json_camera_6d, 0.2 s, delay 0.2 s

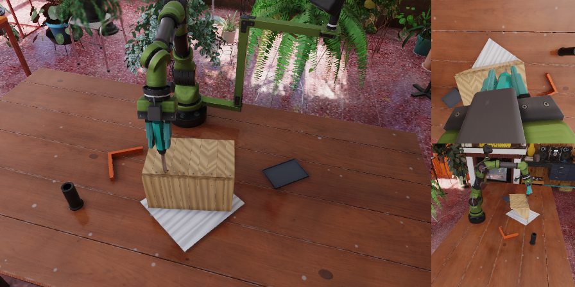R -149 -2 827, -3 91 41, -100 -4 3, 32. Camera 887, 2 -72 -70
{"arm": {"position": [-0.149, -0.002, 0.827], "rotation": [-0.041, 0.405, -0.913, -0.999, -0.044, 0.026], "gripper": 0.032}}

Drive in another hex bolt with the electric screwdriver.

{"arm": {"position": [-0.150, 0.002, 0.831], "rotation": [-0.040, 0.413, -0.910, -0.999, -0.045, 0.023], "gripper": 0.000}}
